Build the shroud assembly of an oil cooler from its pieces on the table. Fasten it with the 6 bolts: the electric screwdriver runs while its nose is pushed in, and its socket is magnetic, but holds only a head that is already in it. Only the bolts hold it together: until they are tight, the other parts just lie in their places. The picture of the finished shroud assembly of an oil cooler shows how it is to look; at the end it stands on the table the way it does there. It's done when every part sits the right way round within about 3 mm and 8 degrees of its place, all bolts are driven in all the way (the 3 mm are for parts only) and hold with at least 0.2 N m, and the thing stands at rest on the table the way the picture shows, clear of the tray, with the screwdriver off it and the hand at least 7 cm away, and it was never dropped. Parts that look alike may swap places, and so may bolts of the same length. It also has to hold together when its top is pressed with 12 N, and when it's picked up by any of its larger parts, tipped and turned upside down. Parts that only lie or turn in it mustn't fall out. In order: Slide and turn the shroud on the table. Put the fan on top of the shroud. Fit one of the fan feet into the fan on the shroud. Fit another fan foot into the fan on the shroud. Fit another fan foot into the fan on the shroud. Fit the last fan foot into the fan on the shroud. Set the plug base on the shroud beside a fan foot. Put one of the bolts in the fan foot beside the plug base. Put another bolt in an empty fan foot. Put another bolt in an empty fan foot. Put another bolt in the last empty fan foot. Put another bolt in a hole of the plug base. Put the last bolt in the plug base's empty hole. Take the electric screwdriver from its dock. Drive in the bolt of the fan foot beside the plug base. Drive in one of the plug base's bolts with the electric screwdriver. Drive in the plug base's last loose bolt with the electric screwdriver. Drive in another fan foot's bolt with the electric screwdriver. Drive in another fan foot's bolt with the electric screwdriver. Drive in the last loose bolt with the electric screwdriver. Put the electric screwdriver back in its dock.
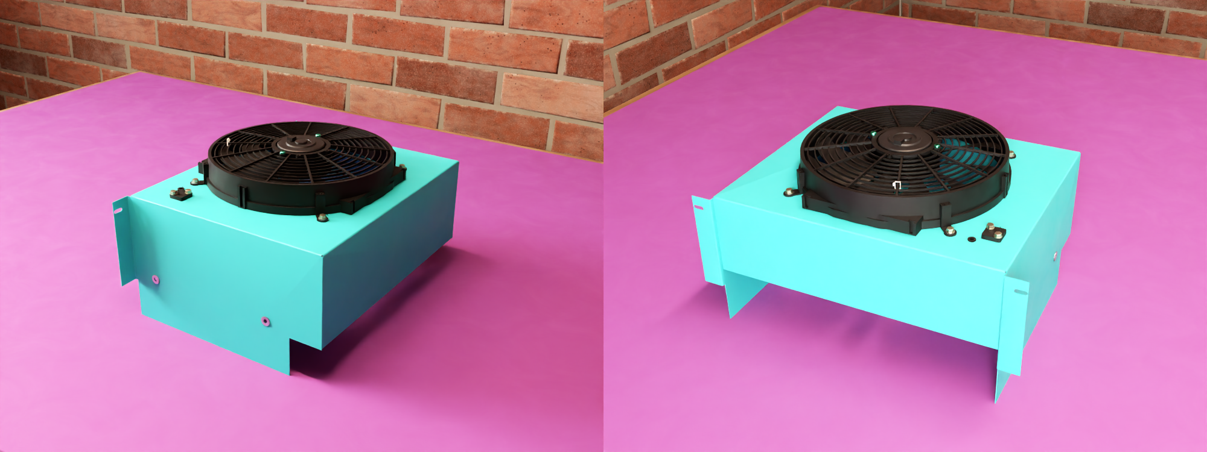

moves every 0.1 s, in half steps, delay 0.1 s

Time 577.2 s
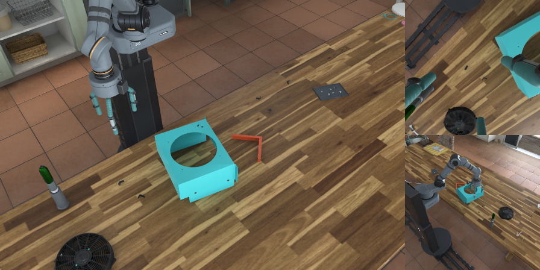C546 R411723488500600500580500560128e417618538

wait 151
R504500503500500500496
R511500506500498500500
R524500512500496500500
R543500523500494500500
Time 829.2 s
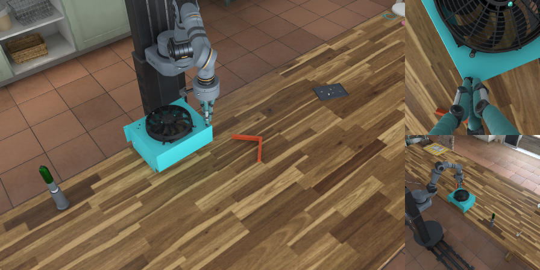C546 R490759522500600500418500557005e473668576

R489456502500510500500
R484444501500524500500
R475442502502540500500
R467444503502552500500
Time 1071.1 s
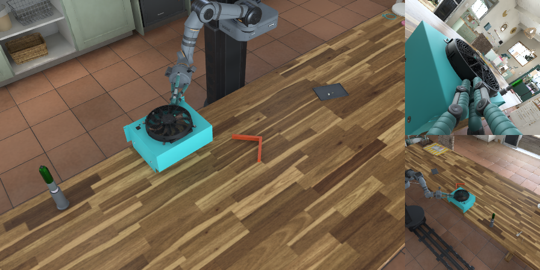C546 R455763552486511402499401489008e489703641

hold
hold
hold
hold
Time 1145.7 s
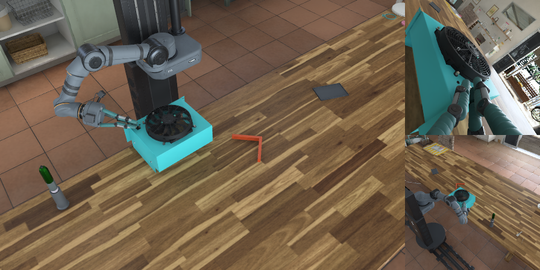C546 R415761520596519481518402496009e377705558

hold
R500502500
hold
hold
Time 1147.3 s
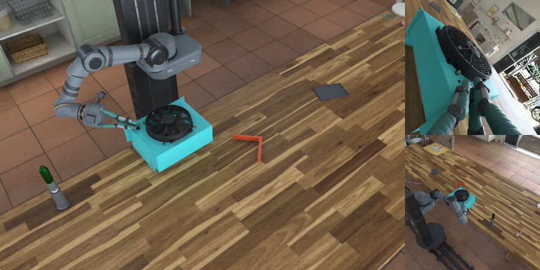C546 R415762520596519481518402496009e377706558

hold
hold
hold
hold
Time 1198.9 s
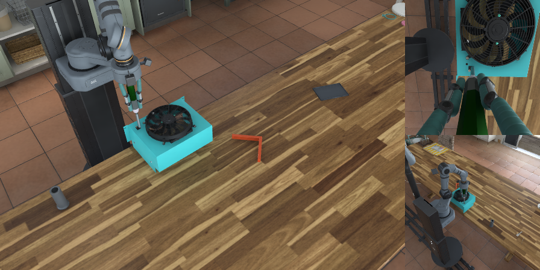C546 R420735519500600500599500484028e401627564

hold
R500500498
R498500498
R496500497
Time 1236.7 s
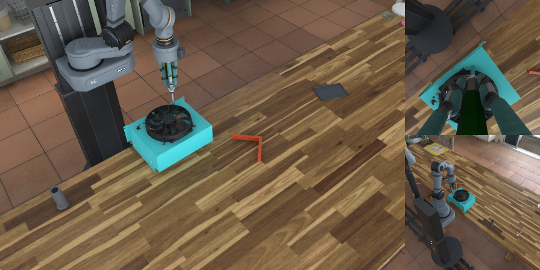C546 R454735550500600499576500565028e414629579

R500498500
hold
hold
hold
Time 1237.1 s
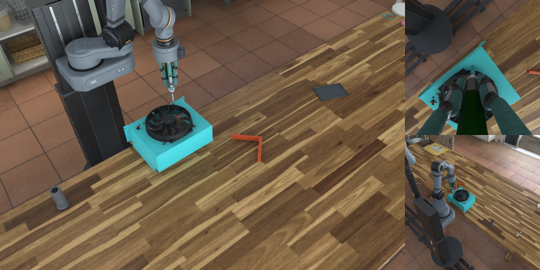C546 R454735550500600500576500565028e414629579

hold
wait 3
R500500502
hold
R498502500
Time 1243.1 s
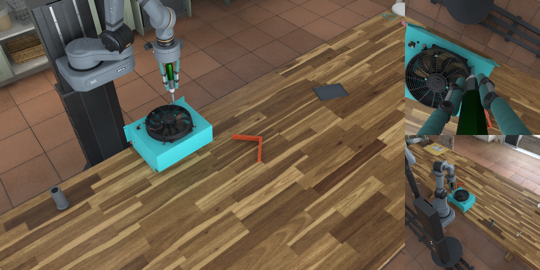C546 R454735550500600500475500597028e413628575

hold
hold
hold
hold
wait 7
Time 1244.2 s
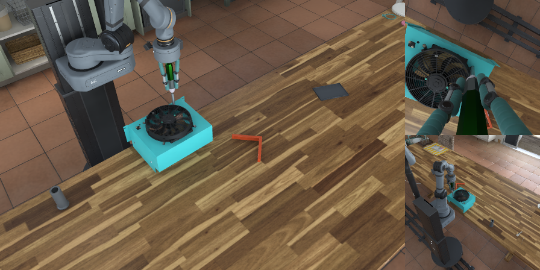C546 R454735550500600500475500597028e413628575

hold
hold
hold
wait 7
R500500500
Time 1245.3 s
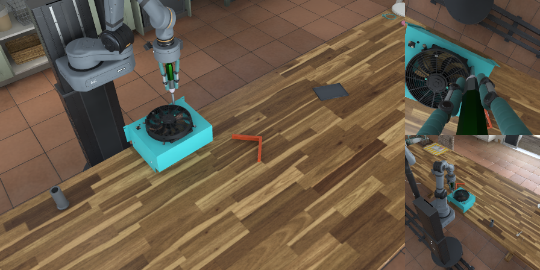C546 R454736550500600500475500597028e413628575

R500502500
R500504500
R500506500
hold
hold
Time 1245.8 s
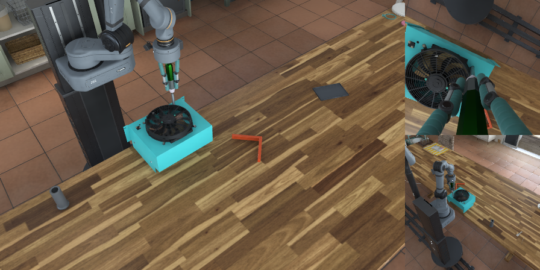C546 R454736550500600500475500597028e413628575

hold
R500504500
R500506500
hold
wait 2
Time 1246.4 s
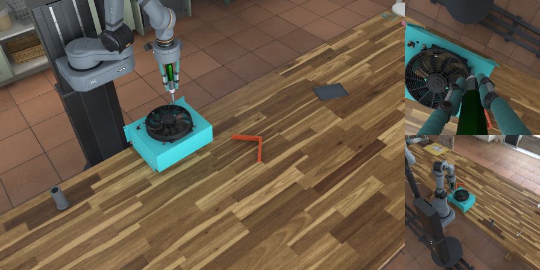C546 R454736550500600500475500597028e413628574

hold
hold
R500506500
hold
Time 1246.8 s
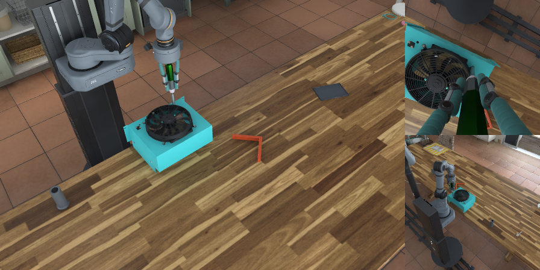C546 R454736550500600500475500597028e413628574

hold
hold
hold
hold
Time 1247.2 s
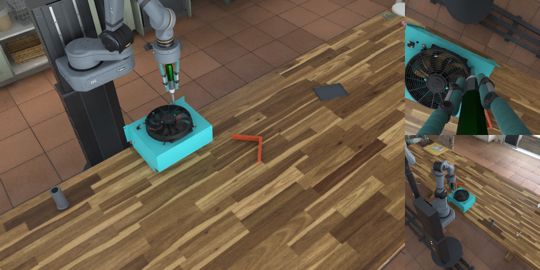C546 R454736550500600500475500597028e413628574

R500506500
hold
hold
hold
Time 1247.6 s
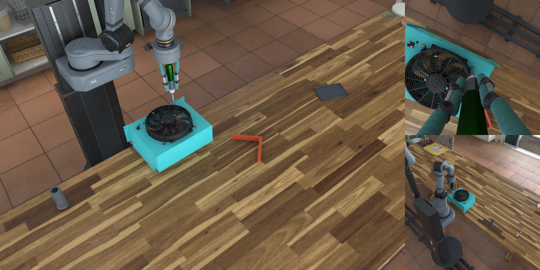C546 R454736550500600500475500597028e413628574

hold
R500506500
hold
hold
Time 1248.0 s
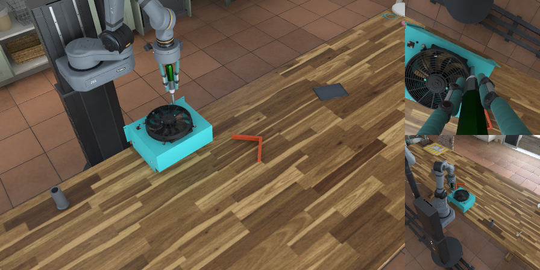C546 R454737550500600500475500597028e413628574

hold
hold
R500506500
hold
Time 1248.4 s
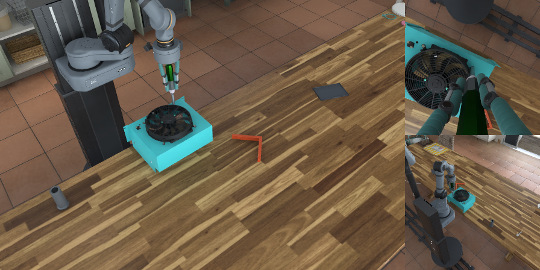C546 R454737550500600500475500597028e413628574

hold
hold
R500506500
hold
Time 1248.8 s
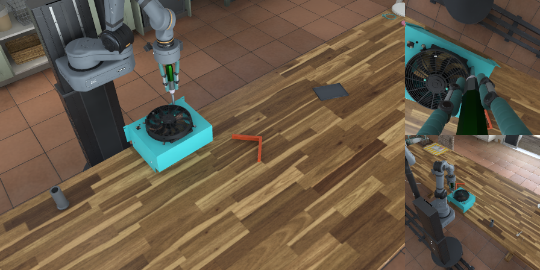C546 R454737550500600500475500597028e413628574

hold
hold
hold
R500506500
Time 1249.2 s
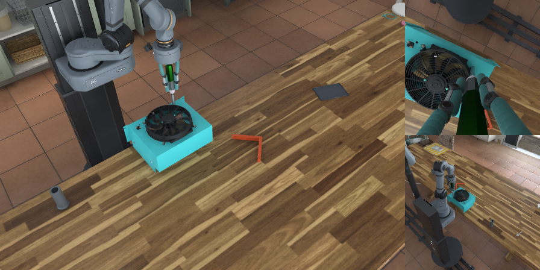C546 R454737550500600500475500597028e413628574

hold
hold
hold
hold
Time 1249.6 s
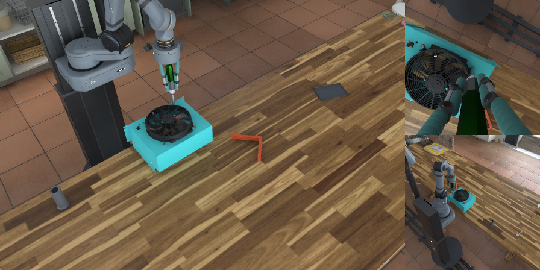C546 R454737550500600500475500597028e413628574

hold
hold
hold
hold
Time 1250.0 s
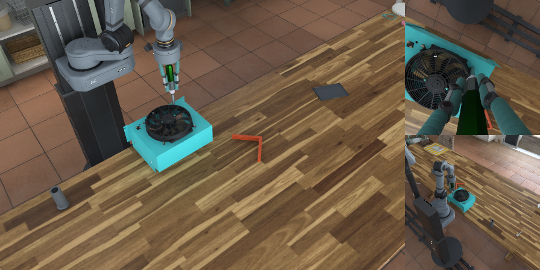C546 R454737550500600500475500597028e413628574

hold
Re475496429
hold
hold
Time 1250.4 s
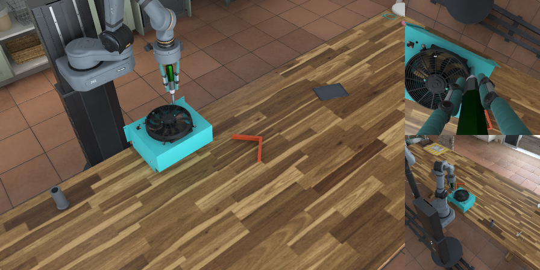C546 R454737550499600499475501597028e413628572

hold
hold
hold
R502504500
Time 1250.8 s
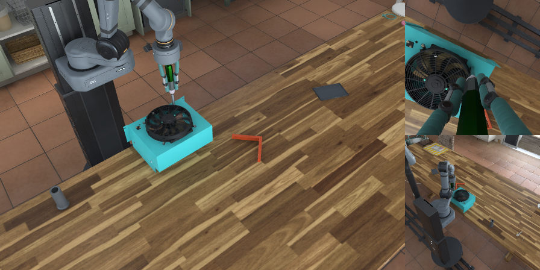C546 R454737550501600500475500597028e410628565

R500498498
R500492498
R500488500
R500478500
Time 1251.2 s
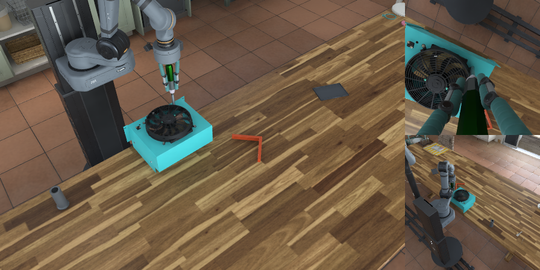C546 R454737550500600500475500597028e410628565

R510458487500506500500
R523440471500512500500
R539450448500524500500
R552476429500536500500
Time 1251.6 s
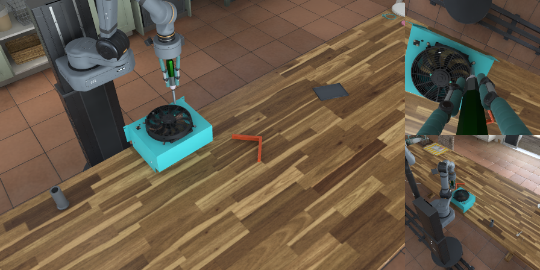C546 R456728547500600500479500598028e407627565

R558494420500542500500
R560498417498542500500
R560498421498542498500
R557502424498542498500
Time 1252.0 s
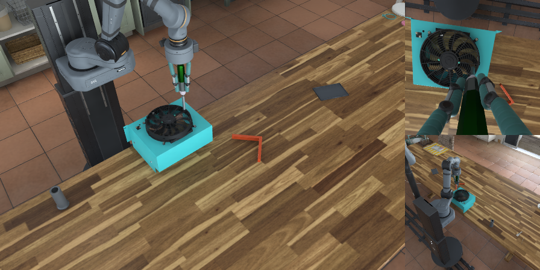C546 R469725530499600501509500600028e420631555

R542512442498532498500
R524522465
R510522487
R503516496
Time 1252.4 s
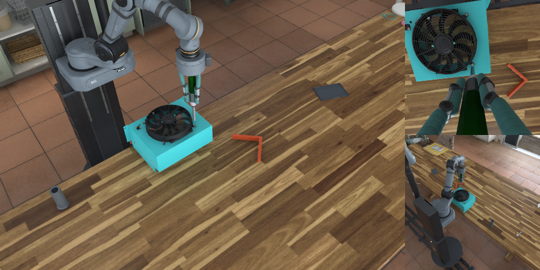C546 R478728518499600501531500595028e430637546

R500508500
hold
hold
hold
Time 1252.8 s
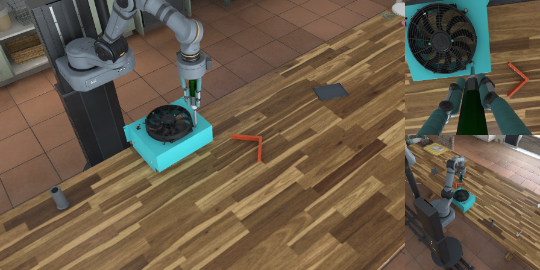C546 R478730517500600500530500595028e430637546

R500498500498500500500
hold
hold
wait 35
R498498502500502500500
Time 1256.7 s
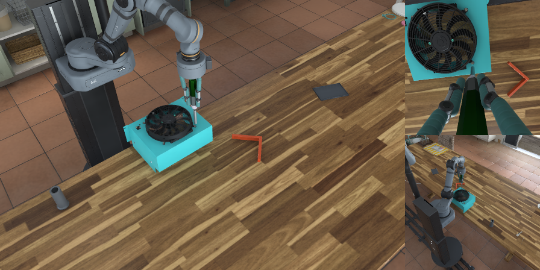C546 R478730517500600499530501595028e430637546

R498500502500508500500
R498502502500516500500
R497504504500526500500
R497504504500536500500
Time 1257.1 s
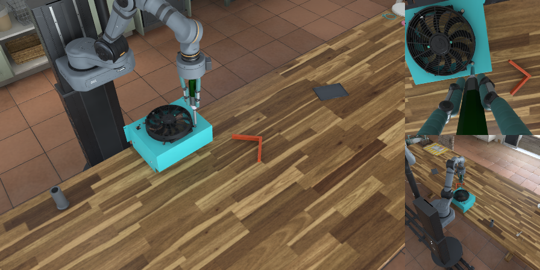C546 R478731518500600499539501592028e430637546

R497504506498546500500
R497504506498550500500
R497504506500548500500
R497506504500536500500
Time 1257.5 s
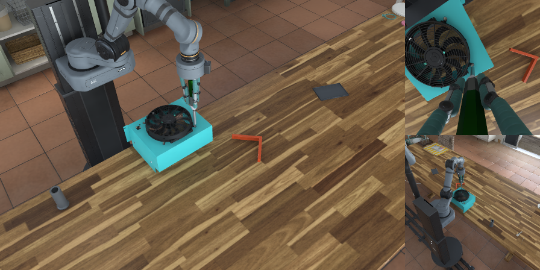C546 R477732519500600499568501573028e430637548

R497508504500516500500
R498506502
R500504500
R500502500
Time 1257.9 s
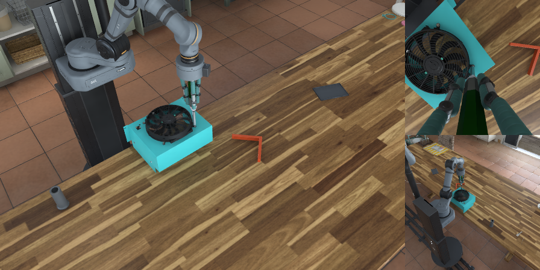C546 R477734519500600499576501565028e431637549

hold
hold
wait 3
R500500500
hold
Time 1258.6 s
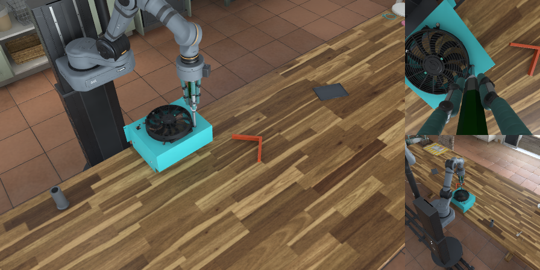C546 R477734519500600499576501565028e431637549

R500502502
hold
R498502500
R500498500
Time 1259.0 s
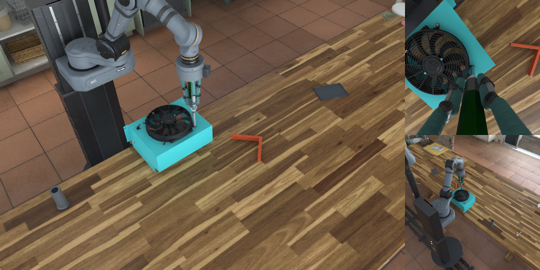C546 R477735520500600499576501565028e431637549

hold
hold
hold
hold
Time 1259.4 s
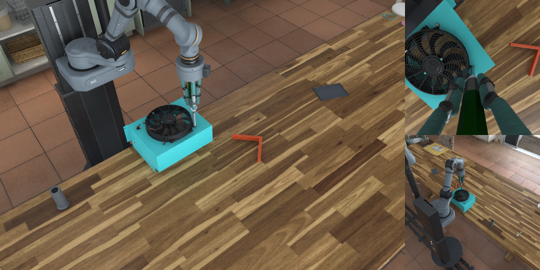C546 R477735519500600499576501565028e431637549

hold
R498498500
R498500500
hold
R498500502
R498500502
R500502500
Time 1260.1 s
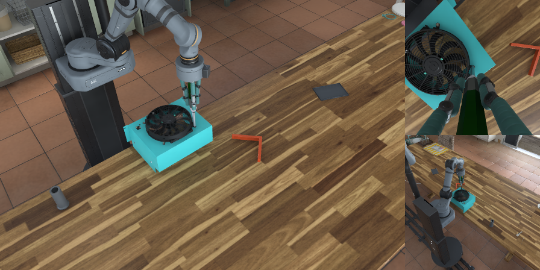C546 R477735519500600499576501565028e431637549

R500502498
R501500496
R499500496
hold
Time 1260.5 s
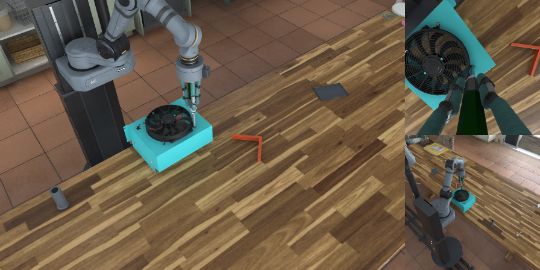C546 R477735519500600499576501565028e431637548

R498498500498492500500
R498500502500478500500
R498500502500468502500
R495500503500464502500
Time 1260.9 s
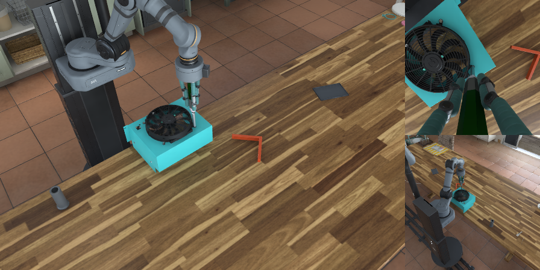C546 R477735519500600499568501573028e431637548

R496500501500464502500
R496500499500464500500
R498502498500464502500
R498500498500464502500
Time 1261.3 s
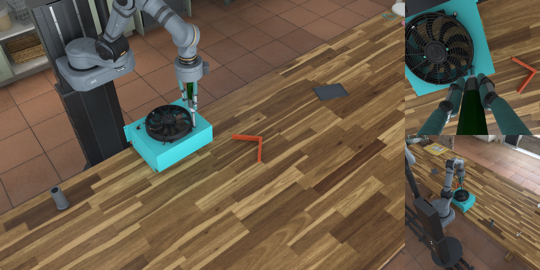C546 R476735519501600499545501589028e430637548

R500500498500464502500
R498500498500464502500
R498500500500464502500
R498500500500464502500
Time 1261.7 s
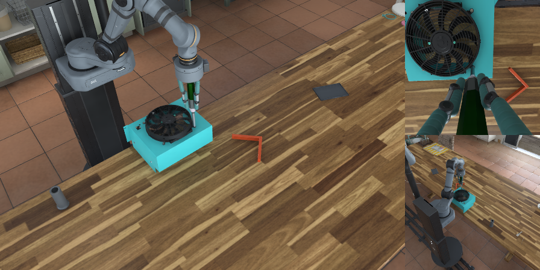C546 R476735519501600499519501598028e429637546

R498500502500464502500
R498502502500464502500
R498500502500464502500
R498500500502464502500
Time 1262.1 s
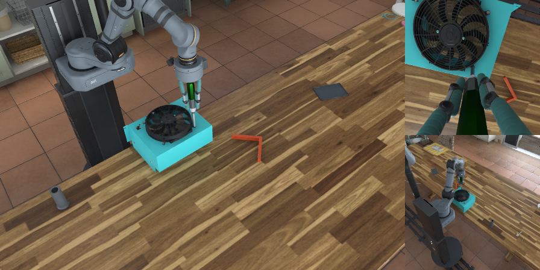C546 R476735519502600499491502600028e429636546

R500500500502474502500
R502500500502488502500
hold
R504500503
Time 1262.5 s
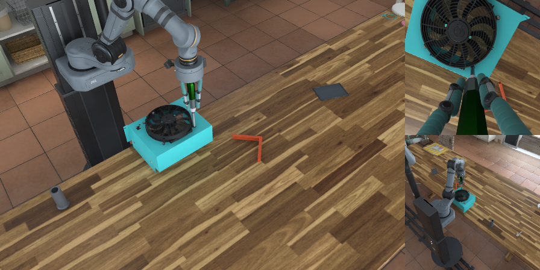C546 R476735519501600500475501597028e429637545

hold
R504500503
R504500503500500500500
R502500500
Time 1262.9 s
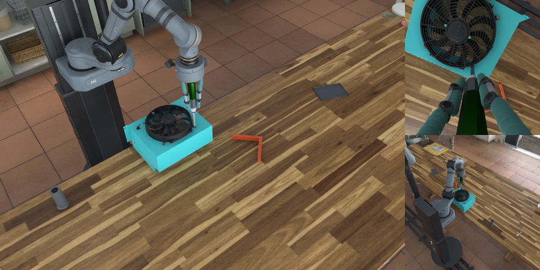C546 R477735519500600499475501597028e429637545

hold
R498500500
hold
hold
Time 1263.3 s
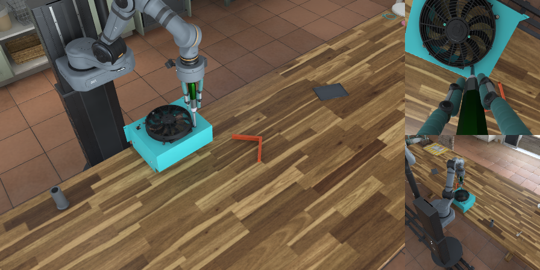C546 R477736519500600499475501597028e430637545

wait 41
R500502498
R500504498
R500506498
hold
hold
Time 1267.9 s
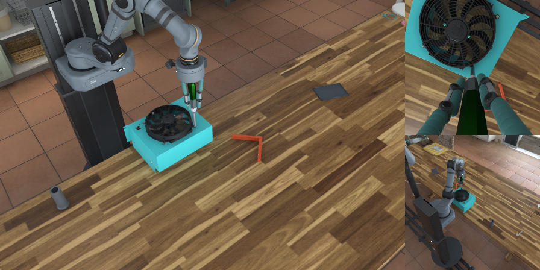C546 R477736519500600500475501597028e430637545

R500504500
R500506500
hold
hold
hold
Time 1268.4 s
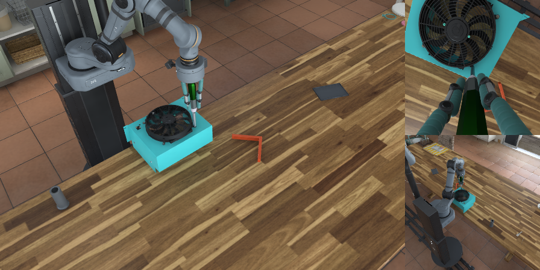C546 R477736519500600499475501597028e430637545

hold
R500506498
hold
hold
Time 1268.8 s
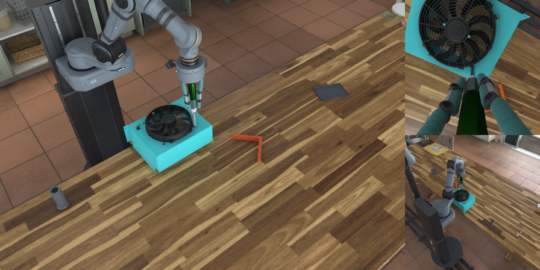C546 R477736519500600499475501597028e430637545

R500506500
hold
hold
hold
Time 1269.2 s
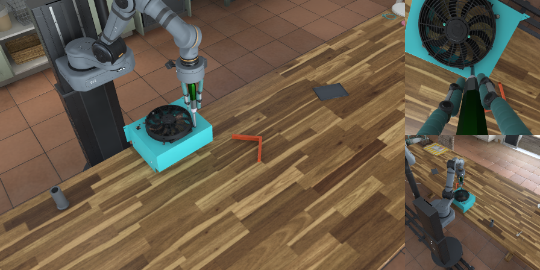C546 R477736519500600499475501597028e430637545

hold
hold
R500506498
hold
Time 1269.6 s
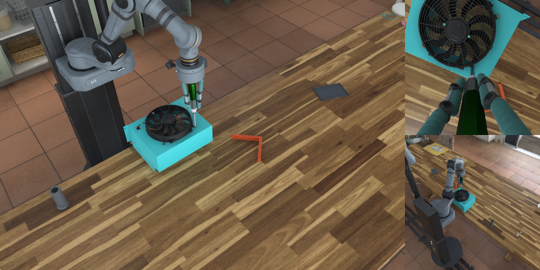C546 R477736519500600499475501597028e430637545

hold
R500506500
hold
hold
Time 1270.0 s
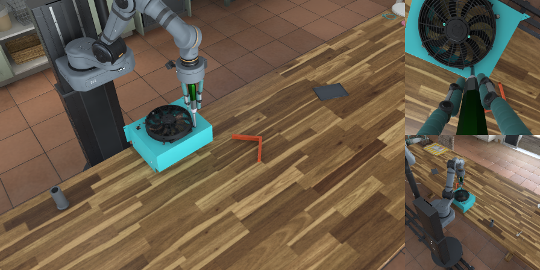C546 R477737519500600499475501597028e430638545

hold
hold
R500506498
hold
